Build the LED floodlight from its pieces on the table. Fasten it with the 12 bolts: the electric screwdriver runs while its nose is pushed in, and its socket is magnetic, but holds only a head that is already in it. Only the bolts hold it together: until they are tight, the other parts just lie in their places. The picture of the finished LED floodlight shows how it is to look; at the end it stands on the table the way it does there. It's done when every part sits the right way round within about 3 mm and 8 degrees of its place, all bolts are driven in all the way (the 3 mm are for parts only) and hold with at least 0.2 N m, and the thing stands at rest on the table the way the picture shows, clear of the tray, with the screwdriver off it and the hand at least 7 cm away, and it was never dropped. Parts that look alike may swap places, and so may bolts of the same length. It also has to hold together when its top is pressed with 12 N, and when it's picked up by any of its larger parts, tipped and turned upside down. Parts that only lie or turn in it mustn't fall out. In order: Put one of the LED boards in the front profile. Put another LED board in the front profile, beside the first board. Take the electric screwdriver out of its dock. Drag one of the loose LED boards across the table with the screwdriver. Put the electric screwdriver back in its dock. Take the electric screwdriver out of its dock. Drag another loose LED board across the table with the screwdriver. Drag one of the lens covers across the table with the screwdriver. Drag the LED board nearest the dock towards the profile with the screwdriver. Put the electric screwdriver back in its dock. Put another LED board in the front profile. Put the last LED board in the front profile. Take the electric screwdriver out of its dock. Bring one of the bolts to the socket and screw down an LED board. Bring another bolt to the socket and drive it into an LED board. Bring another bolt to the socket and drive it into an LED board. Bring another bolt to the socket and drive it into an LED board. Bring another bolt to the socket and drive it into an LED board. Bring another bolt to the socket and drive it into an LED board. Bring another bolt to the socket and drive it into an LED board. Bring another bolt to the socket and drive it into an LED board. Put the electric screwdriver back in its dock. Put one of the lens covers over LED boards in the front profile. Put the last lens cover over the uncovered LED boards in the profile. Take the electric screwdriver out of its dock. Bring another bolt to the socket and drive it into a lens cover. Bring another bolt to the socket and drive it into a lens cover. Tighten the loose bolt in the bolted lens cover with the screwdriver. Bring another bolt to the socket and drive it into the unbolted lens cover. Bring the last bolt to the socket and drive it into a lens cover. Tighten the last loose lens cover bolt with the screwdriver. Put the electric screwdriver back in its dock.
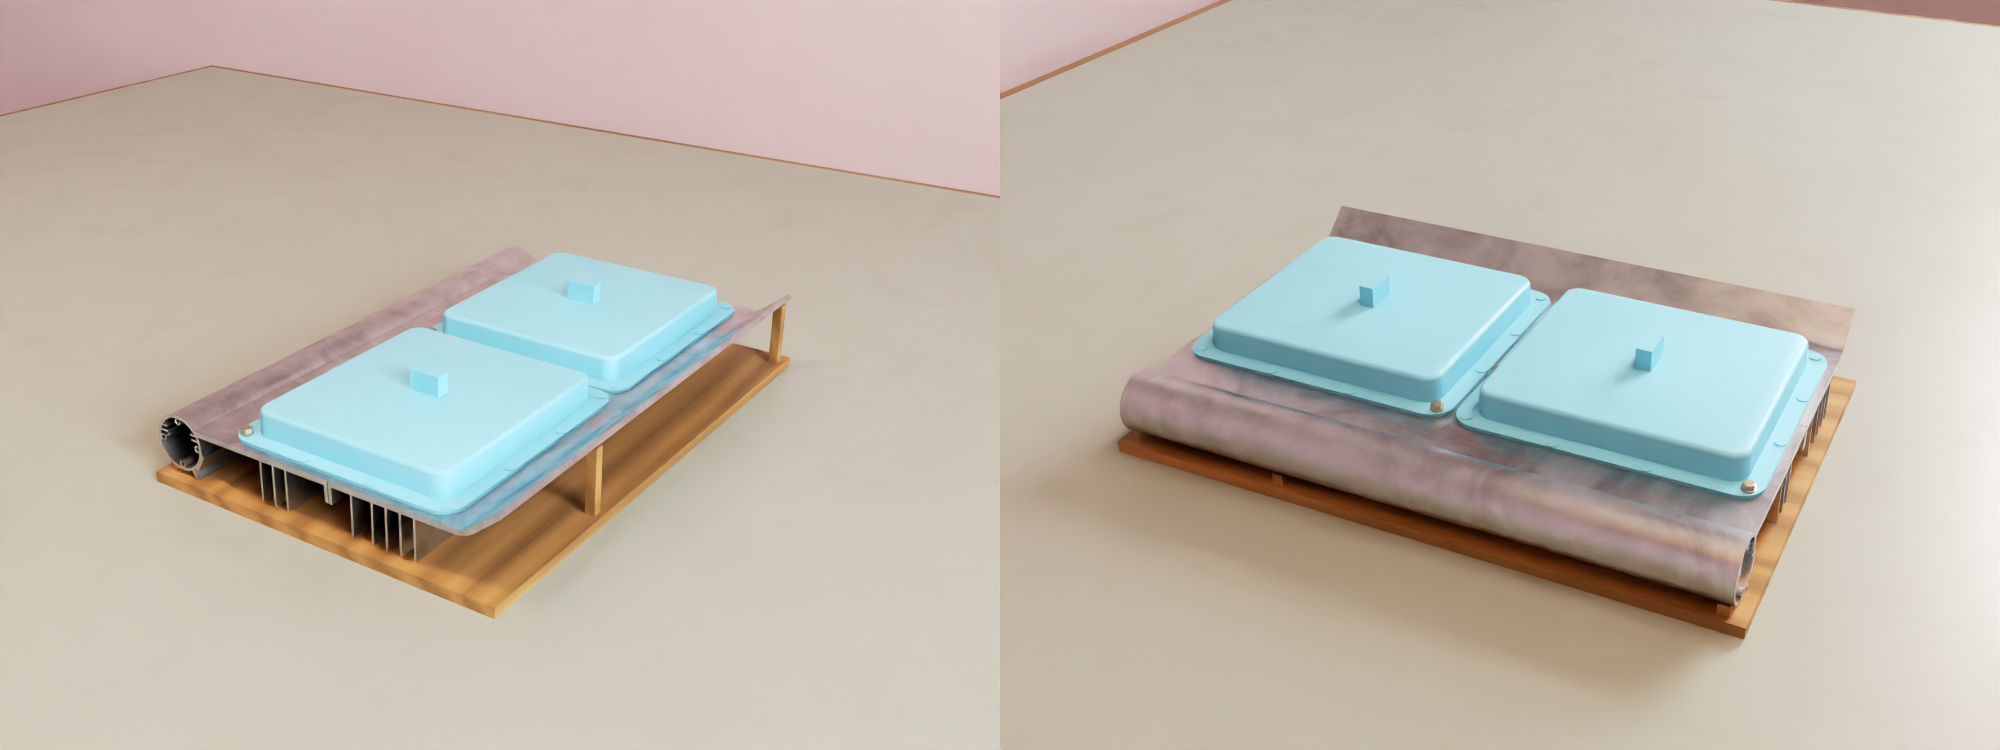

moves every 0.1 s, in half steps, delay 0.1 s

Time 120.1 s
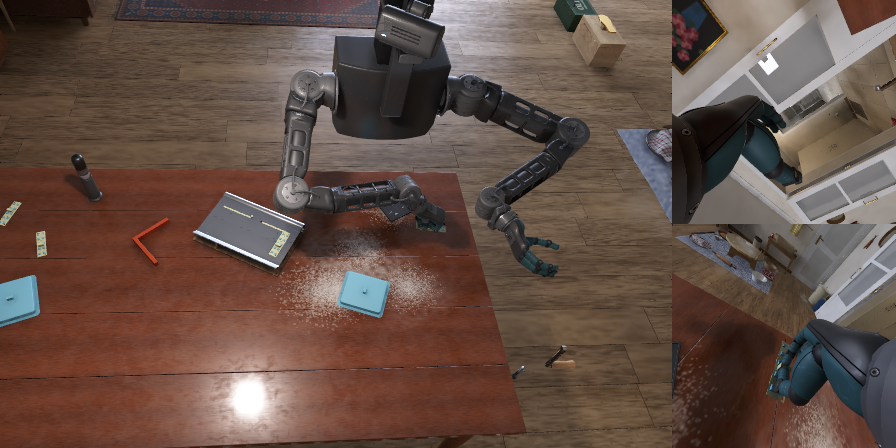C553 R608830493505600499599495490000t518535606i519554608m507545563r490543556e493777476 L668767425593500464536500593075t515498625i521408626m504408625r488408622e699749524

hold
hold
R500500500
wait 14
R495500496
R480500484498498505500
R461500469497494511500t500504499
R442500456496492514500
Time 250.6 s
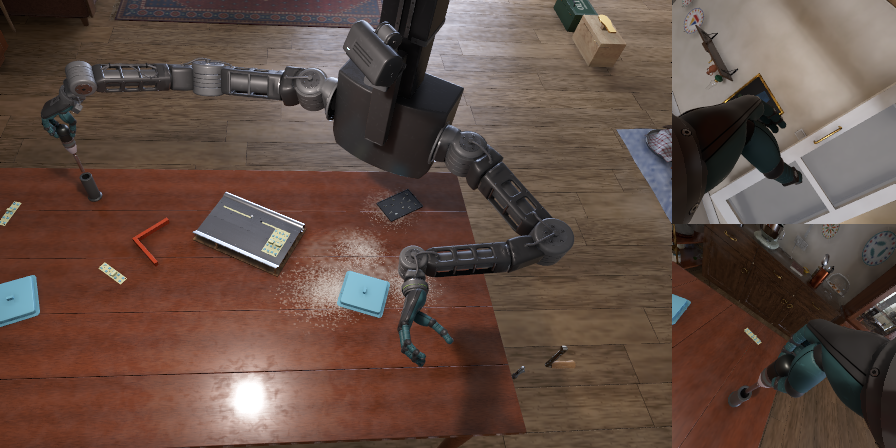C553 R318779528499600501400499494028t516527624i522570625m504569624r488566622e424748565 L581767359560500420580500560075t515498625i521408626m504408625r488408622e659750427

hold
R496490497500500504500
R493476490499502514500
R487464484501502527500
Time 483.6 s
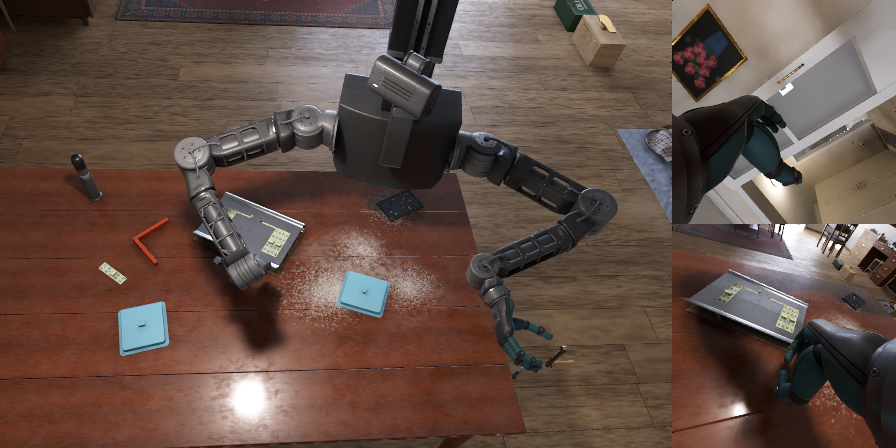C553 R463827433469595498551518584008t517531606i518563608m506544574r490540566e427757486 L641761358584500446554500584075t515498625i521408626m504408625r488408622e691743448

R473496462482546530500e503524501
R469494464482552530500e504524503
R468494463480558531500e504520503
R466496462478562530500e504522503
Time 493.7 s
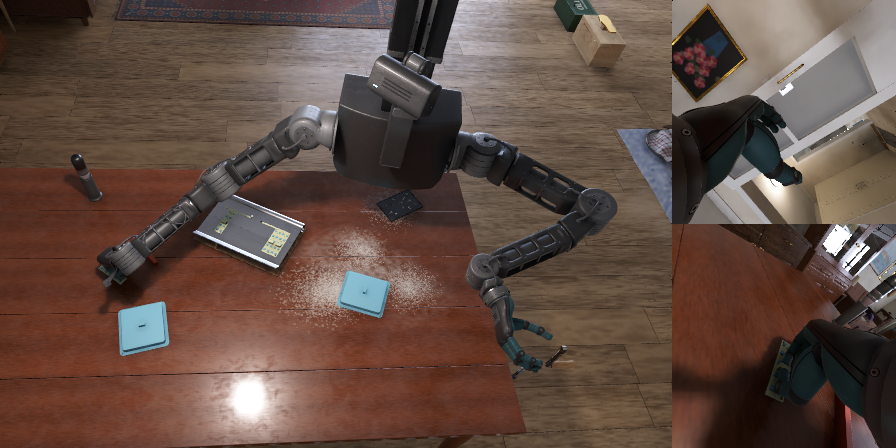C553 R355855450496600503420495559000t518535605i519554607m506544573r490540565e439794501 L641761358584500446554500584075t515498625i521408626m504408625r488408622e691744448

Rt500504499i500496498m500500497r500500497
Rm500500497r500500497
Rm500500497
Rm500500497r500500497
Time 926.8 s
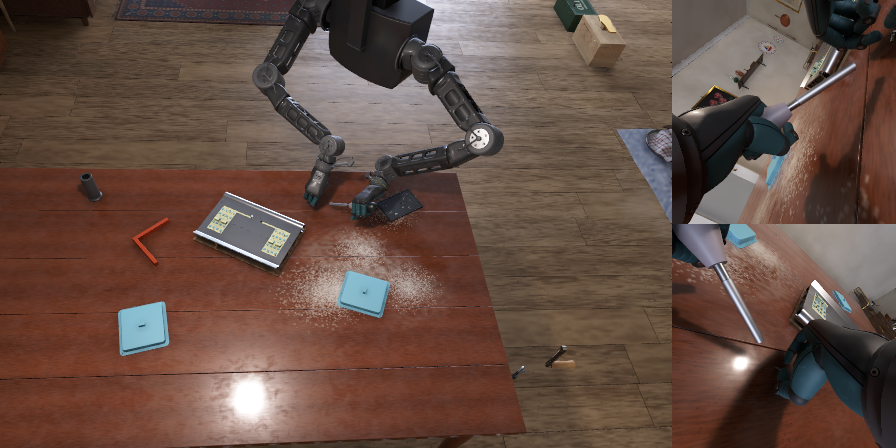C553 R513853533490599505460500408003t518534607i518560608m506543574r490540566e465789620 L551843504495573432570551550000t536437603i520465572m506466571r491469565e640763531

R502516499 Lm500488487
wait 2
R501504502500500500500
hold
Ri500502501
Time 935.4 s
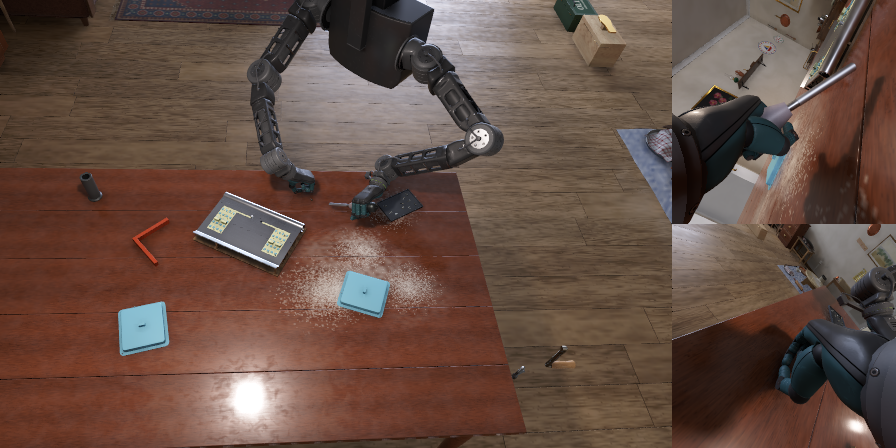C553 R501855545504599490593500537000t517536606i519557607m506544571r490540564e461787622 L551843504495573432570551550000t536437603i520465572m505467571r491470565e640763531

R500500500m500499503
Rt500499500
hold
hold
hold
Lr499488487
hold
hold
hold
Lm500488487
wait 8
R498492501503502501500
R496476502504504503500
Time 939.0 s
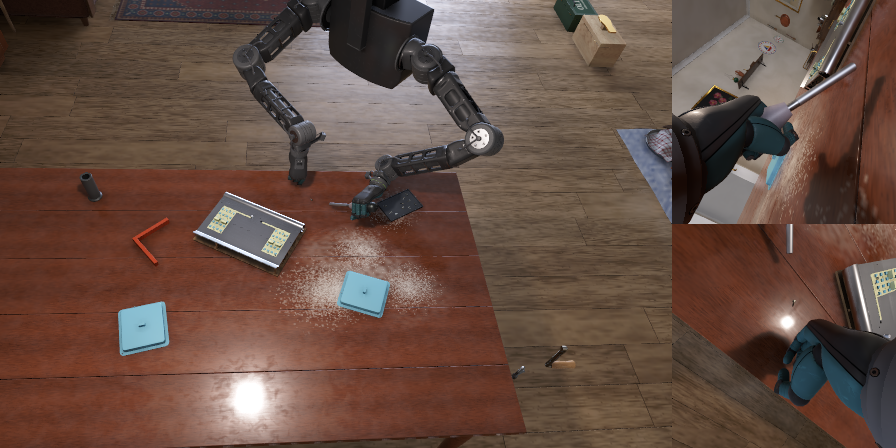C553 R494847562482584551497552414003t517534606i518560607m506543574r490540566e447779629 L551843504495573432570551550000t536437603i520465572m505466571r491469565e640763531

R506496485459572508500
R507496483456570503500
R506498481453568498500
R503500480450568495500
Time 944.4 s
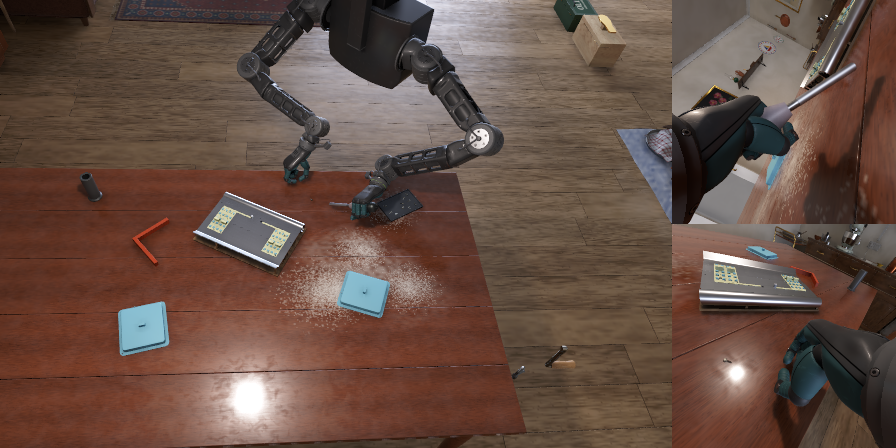C553 R495851553513596476411500453003t517534606i518560607m506543574r490540566e448795642 L551843504495573432570551550000t536437603i520465572m505466571r491469565e640763531

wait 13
Lm501487487
hold
hold
hold
hold
Lm500488487
hold
hold
Lm499488487
hold
hold
hold
hold
hold
Li502490487
hold
hold
hold
hold
hold
Li502490486r499488486
hold
hold
hold
R500498500 Lm500487487
R502486499
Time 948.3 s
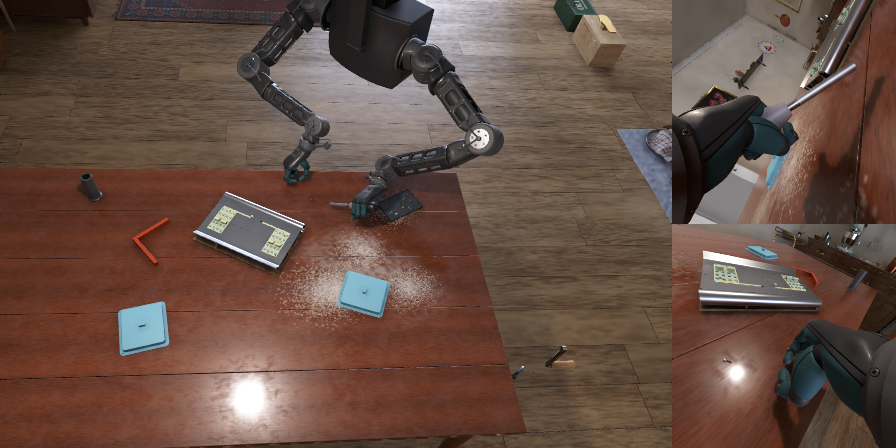C553 R495851553513596476411500453003t517534606i518560607m506543574r490540566e448795642 L551843504495573432570551550000t536437603i520465572m505466571r491469565e640763531

R505476493504496503500
R520478473518482513500
R533488457530468522500
R539498447537462526500
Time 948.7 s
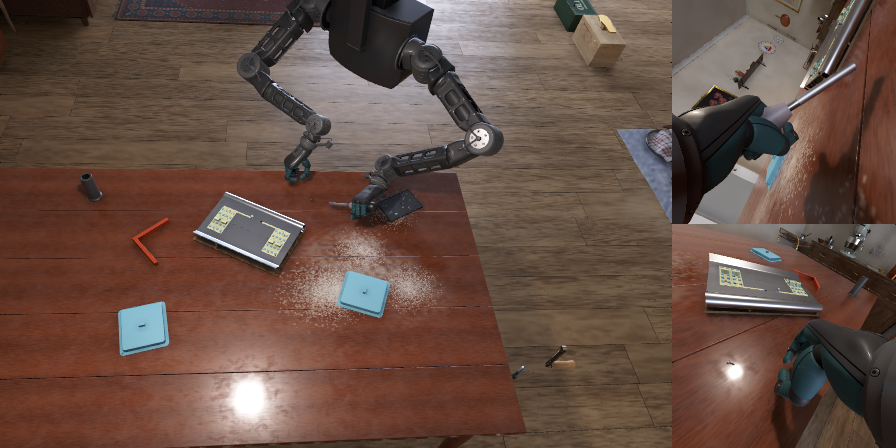C553 R497847552510598482414499449003t517534606i518560607m506543574r490540566e450793638 L550843504495573432570551550000t536437603i520465572m505466571r491469565e640763531

R531508452535466527500e552466420
R519518467524478519500
R508520485510488510500
R501514497
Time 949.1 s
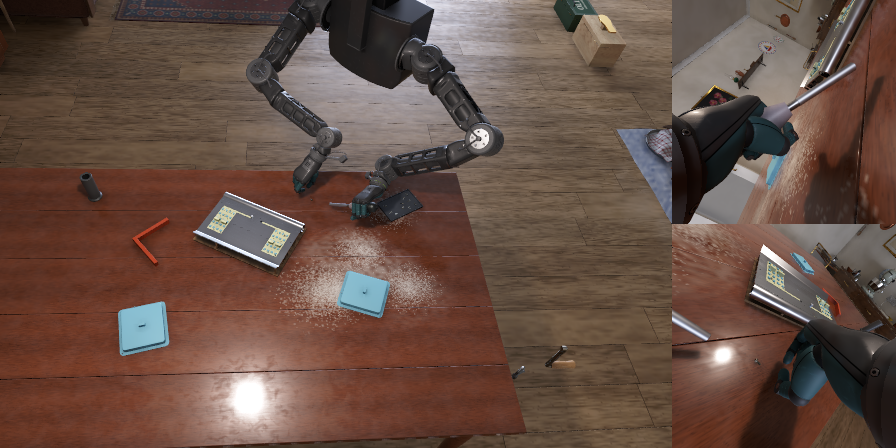C553 R503849543494600506429500430003t517534606i518560607m506543574r490540566e460787622 L551843504495573432570551550000t536437603i520465572m505466571r491469565e640763531

hold
hold
hold
hold
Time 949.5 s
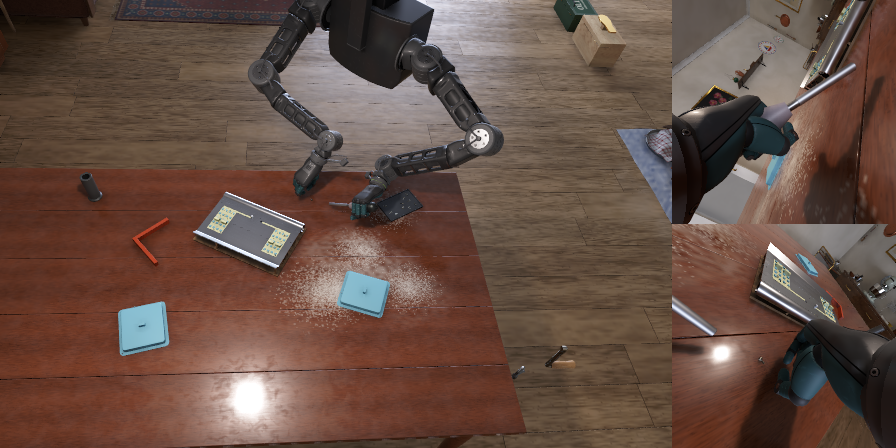C553 R503850542492599507430499428003t517534606i518560607m506543574r490540566e461787622 L551843504495573432570551550000t536437603i520465572m505466571r491469565e640763531

hold
hold
hold
hold
hold
hold
hold
hold
hold
Lm501488487
hold
hold
hold
hold
Lm500488487
hold
Lm499488487
hold
hold
Lr498488486
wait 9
Lr499488486
Li501490485
hold
R504502495502502499500
R516506484502510499500
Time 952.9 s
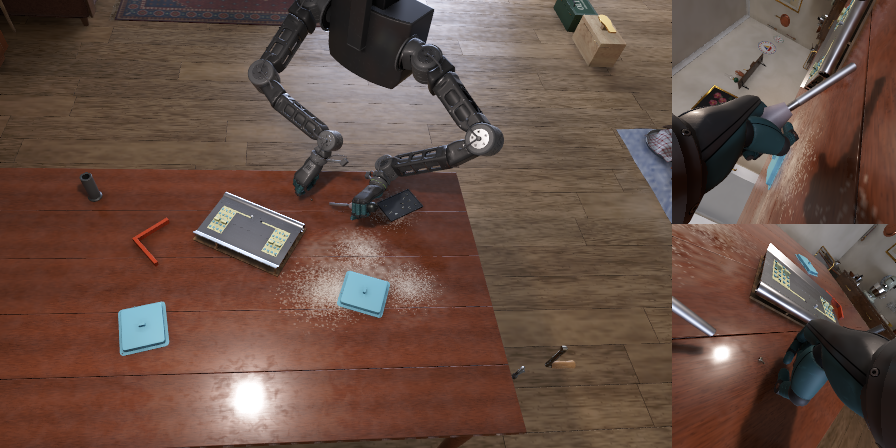C553 R503850542492599507430499429003t517534606i518560607m506543574r490540566e461787622 L551843504495573432570551550000t536437603i519465572m505466571r491469565e640763531

R527510474500516500500
R528514471500516500500e554520482 Li502490486
R518516479500512500500
R509520491500506500500e529518498
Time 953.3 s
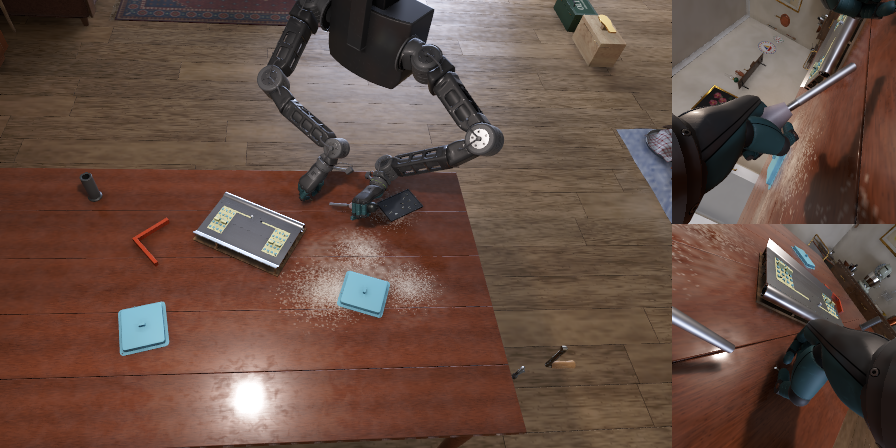C553 R508854537494599509422501437003t517534606i518560607m506543574r490540566e471791618 L551843504495573432570551550000t536437603i519465572m505466571r491469565e640763531

R503518496
R500512500
hold
Ri500501501 Lm501487487
hold
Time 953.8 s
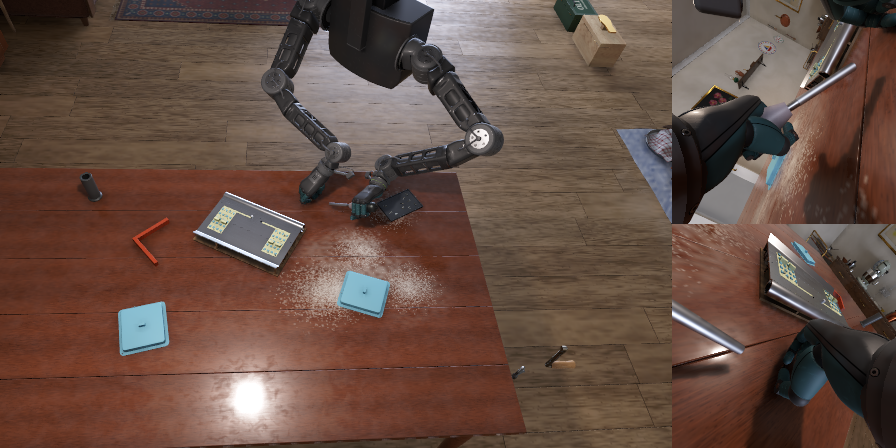C553 R508856537494599508422500437002t517534606i518559607m506543574r490540566e473792618 L551843504495573432570551550000t536437603i519465572m506466571r491469565e640763531

R503502501500500500500 Lr500488487
Ri499502502
Rt500505500i500497501
R500504500i500496501
Ri500495500 Lm499488487
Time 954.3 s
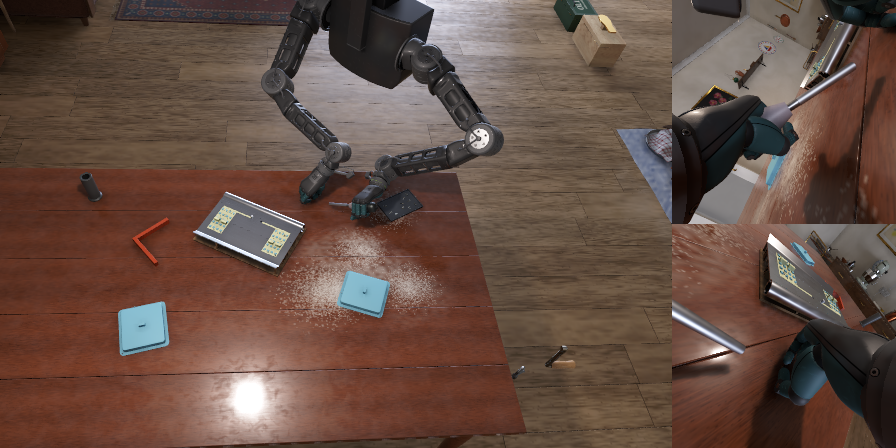C553 R508855536493599508422500438000t517538606i518558608m506543574r490540566e473792618 L550843504495573432570551550000t536437603i520465572m506466571r492469565e640763531

Ri500495500 Lr499488486
R504504503t500497500i500499500
Rt500500499i500498499m500500499r500500498
Rt501501498m500500497r500500497 Lr498488487
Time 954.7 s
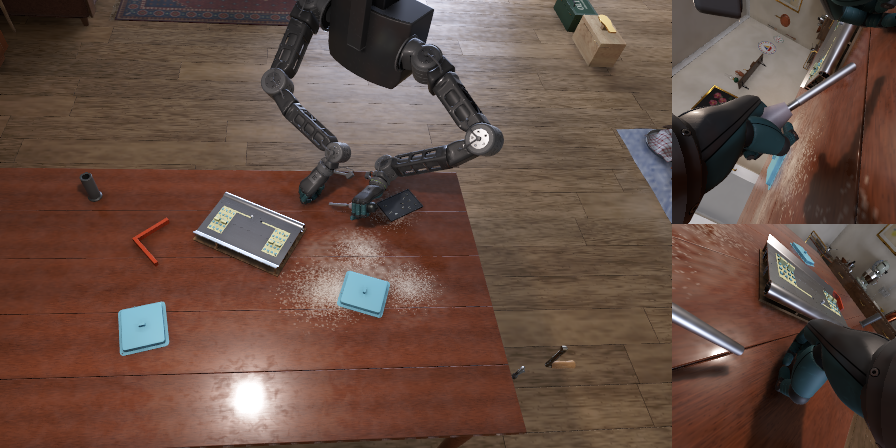C553 R508855536493599508422500438000t517537606i519556608m506543574r490540566e473792618 L551843504495573432570551550000t536437603i520465572m505466571r492469565e640763531

Rt501502499i501497499m500500497
Rm500500497r500500497
Rm500500497r500500497
Ri500498500m500500497
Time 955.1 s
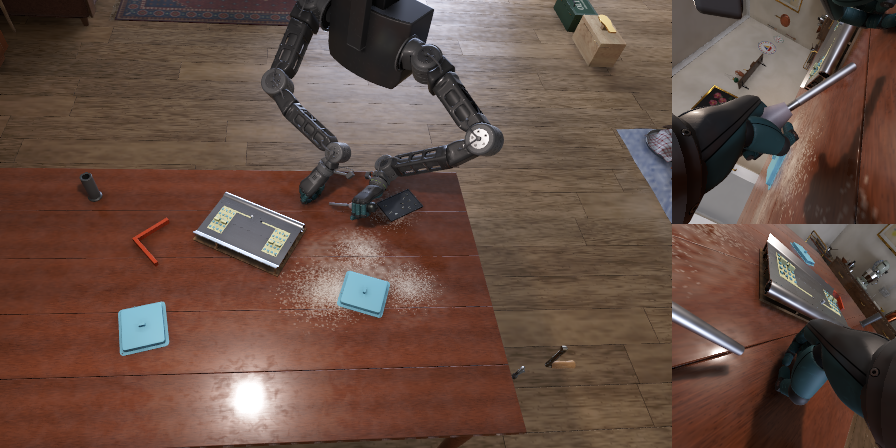C553 R508856536493599508422500438000t518537606i519555607m506543569r490540561e473792618 L550843504495573432570551550000t536437603i519465572m505466571r491469565e640763531

R504498503m500500497r500501498
R504494503m500501498
R501486502t500502499 Lr499488486
R497478499i500497499
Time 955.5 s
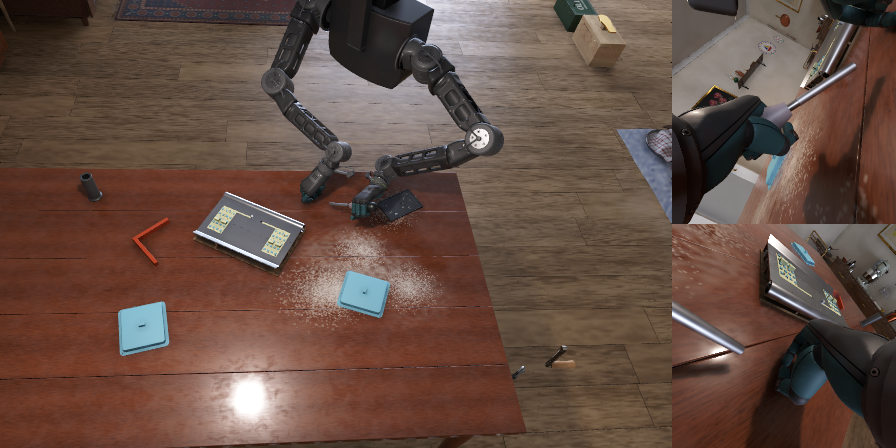C553 R509855537494599508422500437000t518537606i519554608m506544566r490541560e473792618 L551843504495573432570551550000t536437603i519465572m505466571r491469565e640763531

R498478496
R501482497r499501499
R502490499t500502500
hold
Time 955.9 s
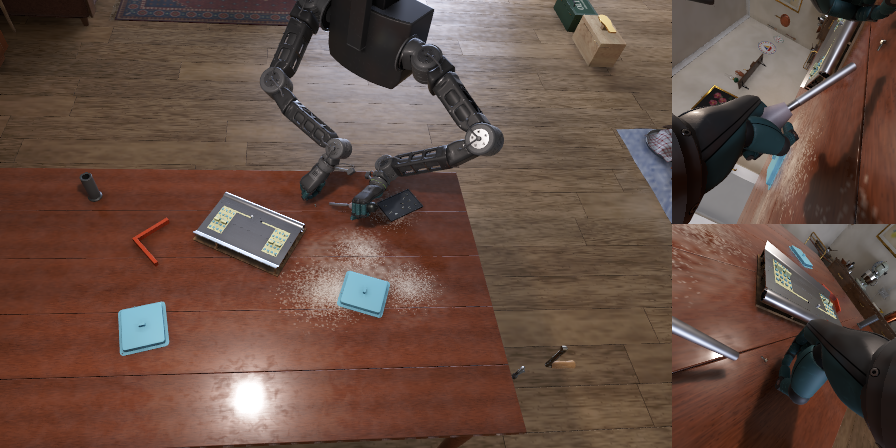C553 R509850537494599508422500437000t518539605i519552607m506544566r490542559e472791617 L551843504495573432570551550000t536437603i519465572m505466571r491469565e640763531

Rt500502500 L500500500500500500500
Ri500498500
Ri500498499
hold
Rt500502500
Rt500502499 Lm501487487
hold
Rt500502499
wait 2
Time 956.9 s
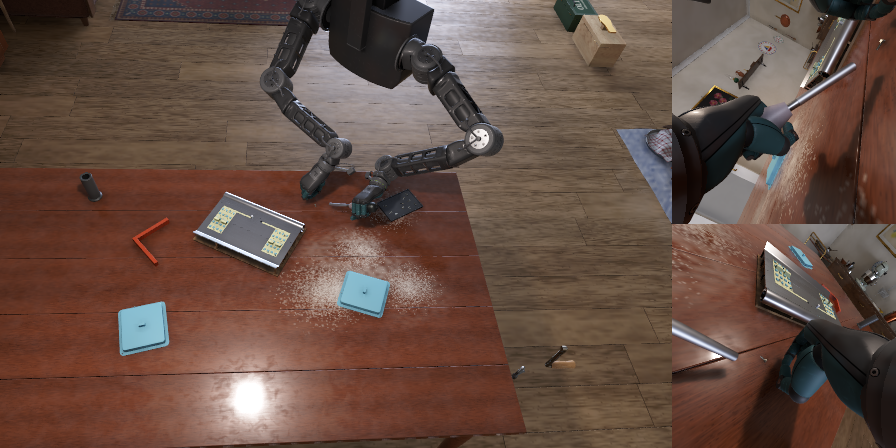C553 R508851537494599508422500437000t518540605i519552607m506544566r489542559e472791617 L551843504495573432570551550000t536437603i519465572m505466571r491469565e640763531

Lm500487487
hold
hold
Lm499487487
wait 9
R496500505
R488500516t500499500i500501500m500500502r501499503
R484502520t500495501i499506501m500499505r501498506
Rt500494501i499507500m500501505r500498507
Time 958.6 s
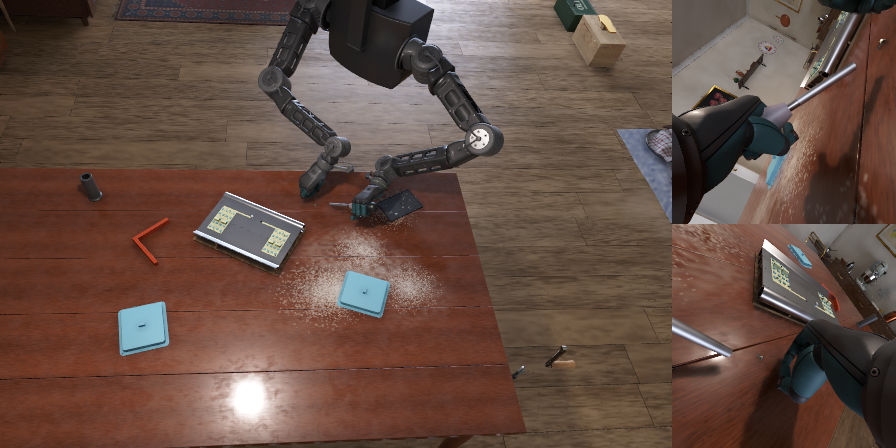C553 R506851539494599508422500437000t518539606i519554608m506544569r490541562e469792620 L551843504495573432570551550000t536437603i519465572m505466571r491469565e640763531

Rt500495501i499506500m500501504 Lm500487487
R501498497m500500502
Rm500500502
Rm500500501
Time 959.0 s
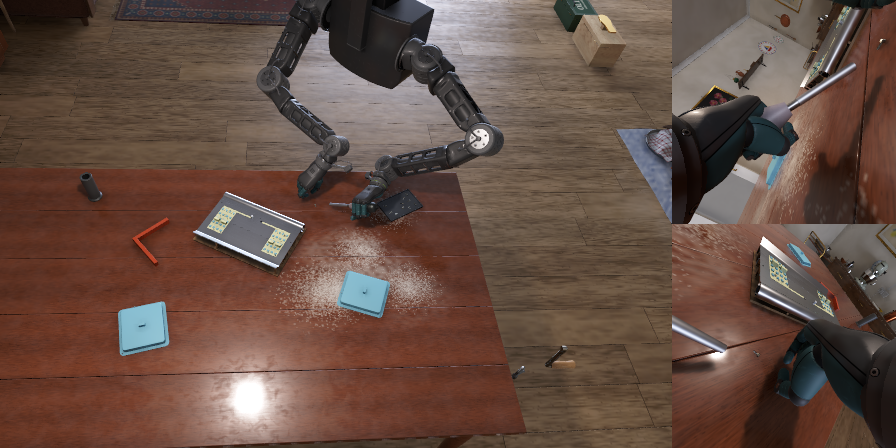C553 R506851539494599508422500437003t518534606i518560608m506544573r490540566e469792620 L551843504495573432570551550000t536437603i519465572m505466571r491469565e640763531

R500500500m500499501
Rm500499501
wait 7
Lm501487487
hold
hold
hold
Lr499488486
hold
Lm499488487
hold
hold
hold
hold
hold
hold
Li502490487
hold
hold
hold
hold
hold
hold
Li502490486
hold
hold
hold
hold
hold
Lm500487487
R500494500
R499482498499498498500
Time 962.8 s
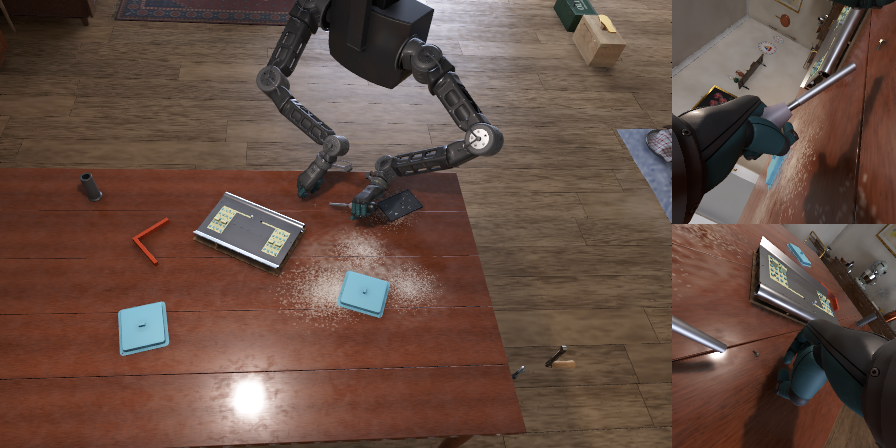C553 R506851540494599508422500437003t518534607i518560608m506543574r490540566e469792620 L551843504495573432570551550000t536437603i520465572m505466571r491469565e640763531

R501476493500488491500
R501480486500466479500
R502490478497450470500
R501496477491442466500e441492539
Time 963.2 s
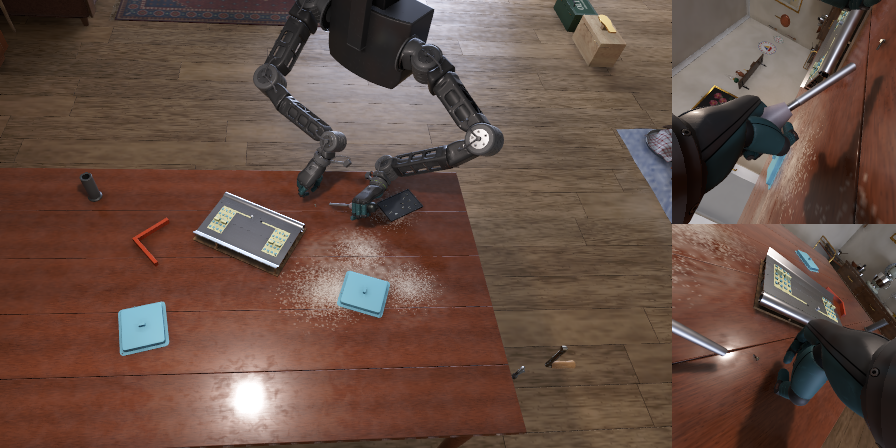C553 R507847538500600508430506429003t518534607i518560608m506543574r490540566e464790622 L551843504495573432570551550000t536437603i520465572m505466571r491469565e640763531

R500500475483440468500
R497506474473444471500
R496514480471456477500
R495520487481474485500
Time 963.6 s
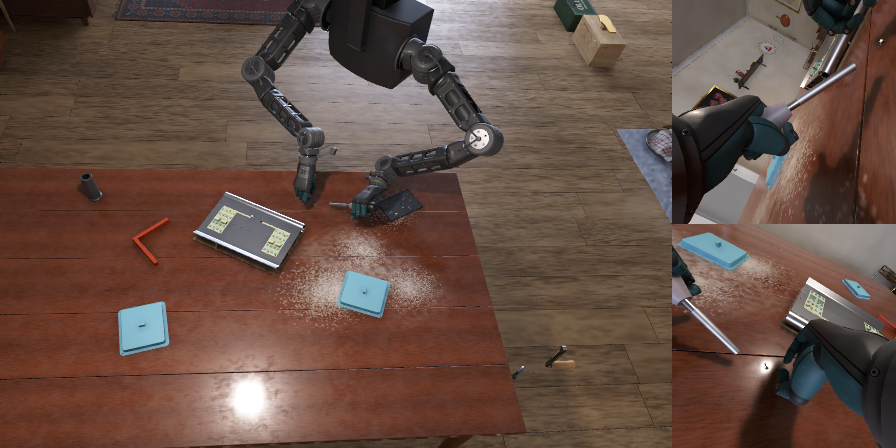C553 R507847532522598499471505404003t518534607i518560608m506543574r490540566e452791633 L551843504495573432570551550000t536437603i520465572m505466571r491469565e640763531

R496520493489488492500
R498512496
hold
R500502500500500500500
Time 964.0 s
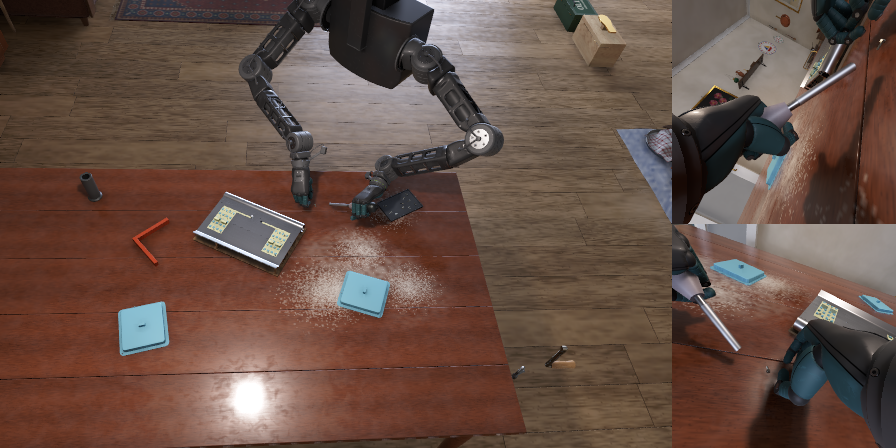C553 R507850530527596494480500402003t518534607i518560608m506543574r490540566e451792635 L551843504495573432570551550000t536437603i520465572m505466571r491469565e640763531

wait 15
Li501490486
hold
hold
hold
hold
hold
hold
Li502490486
hold
hold
Lr498488486
hold
hold
hold
Lr499488486
hold
hold
hold
hold
R506502499
R520510496
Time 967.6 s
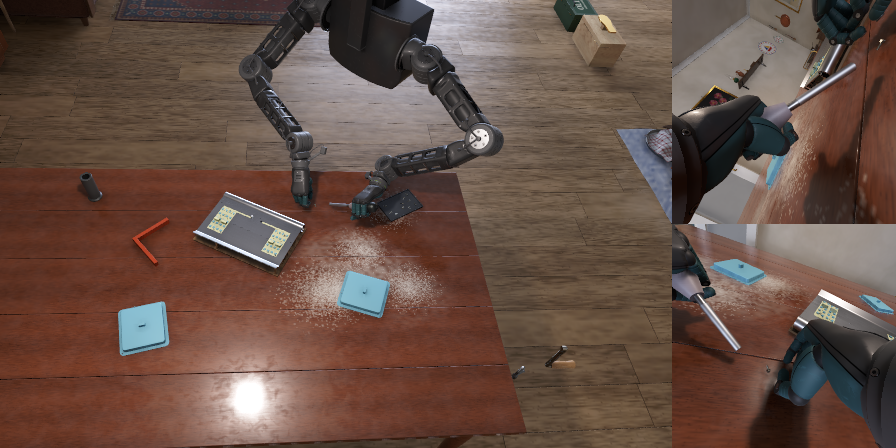C553 R507850530527596494480500402003t518534607i518560608m506543574r490540566e452792634 L551843504495573432570551550000t536437603i519465572m505466571r491469565e640763531

R528518496
R523518497 Lm501488487
R514516497
R504518498
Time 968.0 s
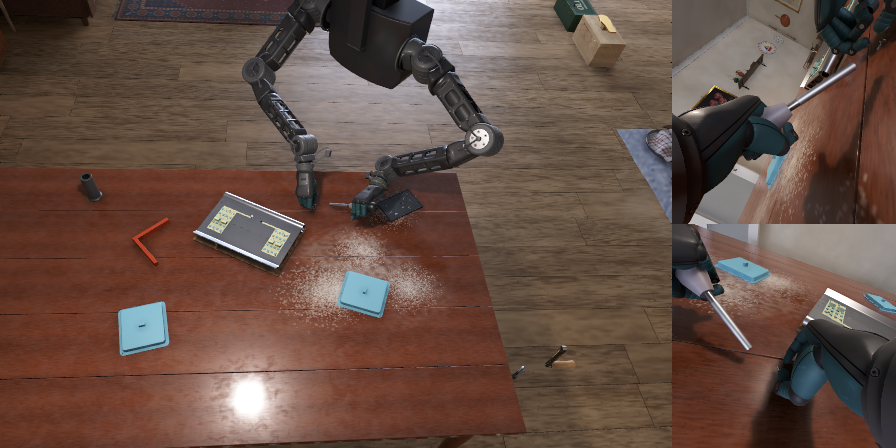C553 R512854530527596494480500402003t518534607i518560608m506543574r490540566e455794633 L551843504495573432570551550000t536437603i520465572m506466571r491469565e640763531

R502516499
R503508501 Lm500488487r499488486
hold
hold
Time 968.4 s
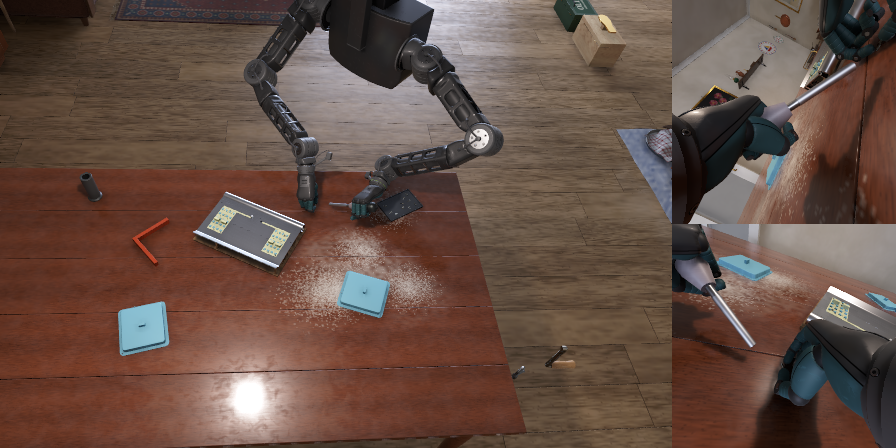C553 R512856529527596494480500402003t518534606i518560607m506543574r490540566e456795633 L551843504495573432570551550000t536437603i520465572m506466571r491469565e640763531

hold
Lm499488487
Rt500499501
Rt500502501i500497501
Rt500504501i501495501
hold
Ri501495500 Li502491485
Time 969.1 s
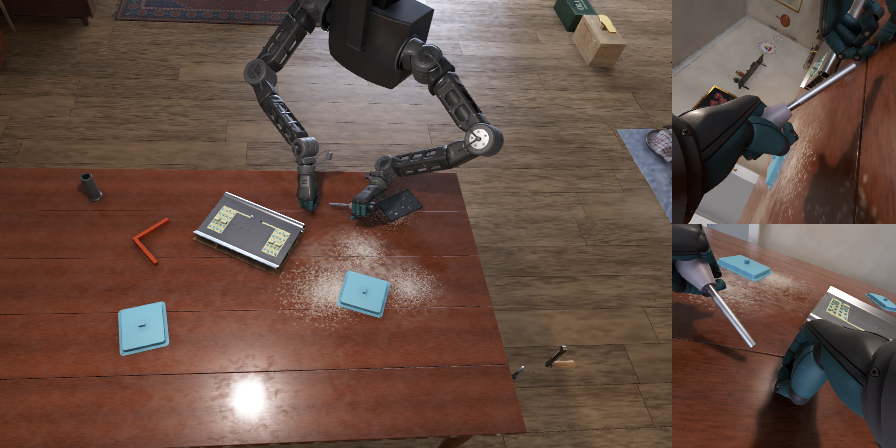C553 R512856529527596494480500402000t518537606i519556608m506543574r490540566e456795633 L551843504495573432570551550000t536437603i520465572m505466571r491469565e640763531

Ri500495500
Rt500501500
Rt500499499i500499499
Rt500502499i501496498m500500497r500500497
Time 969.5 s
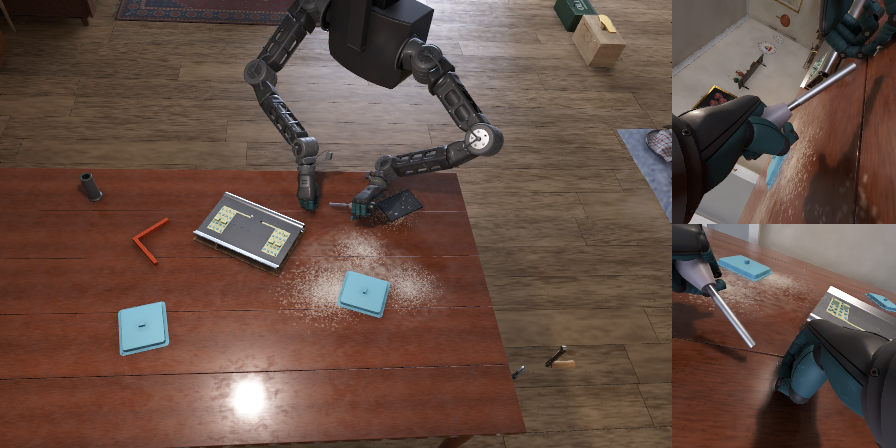C553 R512856529527596494480499402000t518538606i519552608m506543574r490540566e456795633 L551843504495573432570551550000t536437603i520465572m505466571r491469565e640763531

Rt500502499
R499500503m500500497r500500497e496492497
R499494503m500500497r500500497
R500486500t500502499m500500497 Li502490486m500488487
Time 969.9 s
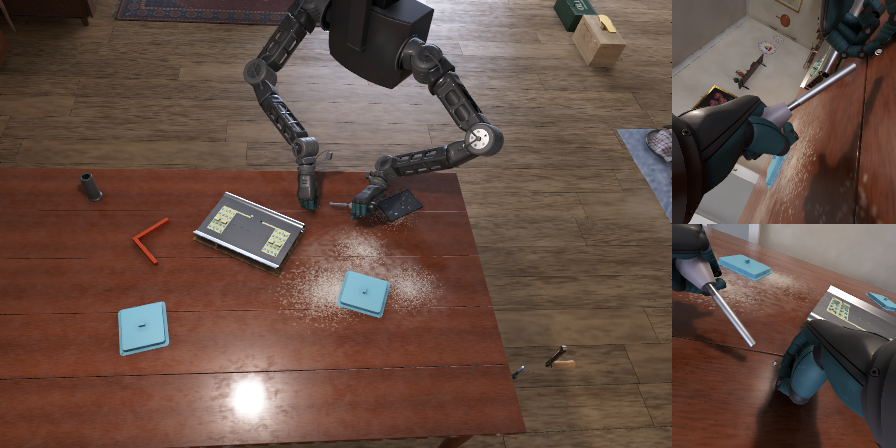C553 R512855530527596494480500402000t518539606i520550607m507544570r490540562e455794633 L551843504495573432570551550000t536437603i520465572m505466571r491469565e640763531

R502478499m500500497r500501498
R502476499r500501498
R500480500m500501498
R500488500r500501499
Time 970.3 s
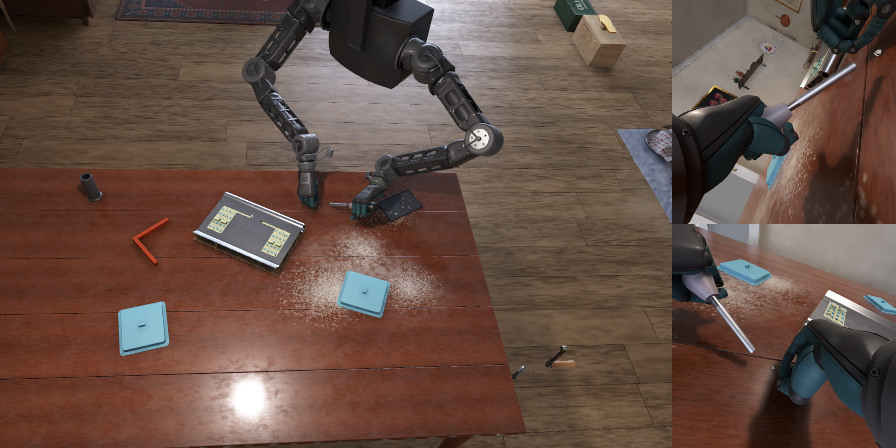C553 R512852530527596494480500402000t518539605i520550607m507544567r490541560e455793633 L551843504495573432570551550000t536437603i520465572m505466571r491469565e640763531

Rr500501499
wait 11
Lm501487487
R489500501t500501500i500499499m500499501r500500501
R477500503t500498500i499504500m500499504r500499504
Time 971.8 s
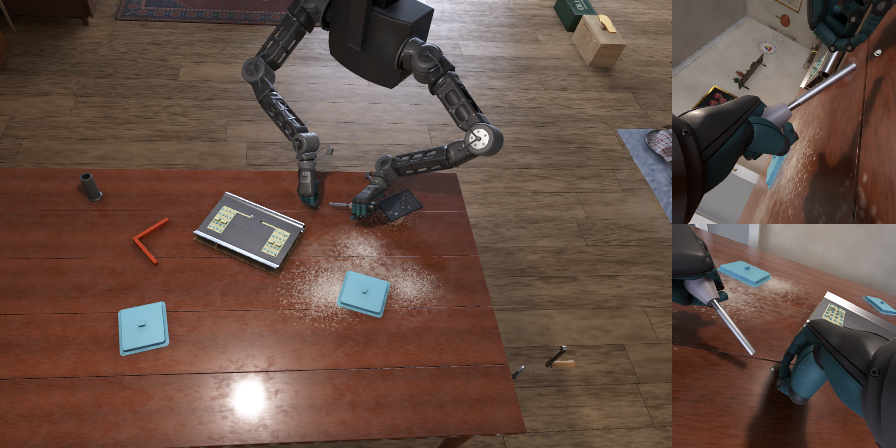C553 R512851530527596494480500402000t518539605i520550607m507545566r490542559e454793632 L551843504495573432570551550000t536437603i520465572m506466571r491469565e640763531

R477500503t500496501i499509501m500501504r500499506
Rt500495501i499509501m500501504r500499505
R499500498m500500502r500499503 Lm500488487
Rm500500502
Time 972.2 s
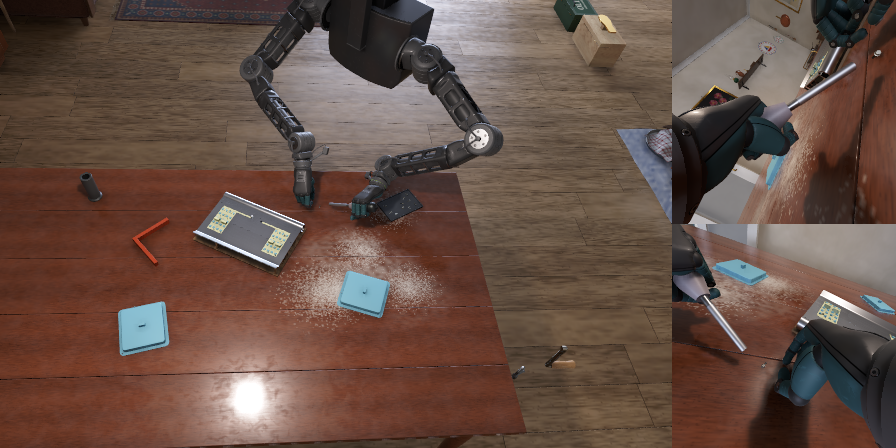C553 R509851530527596494480500402003t518534606i518560608m507544571r490540565e452792634 L551843504495573432570551550000t536437603i520465572m506466571r491469565e640763531

Rm500500502
Rm500499503 Lm499488487
Rm500499501
Rm500500501 Li501490486
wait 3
Li502490486
hold
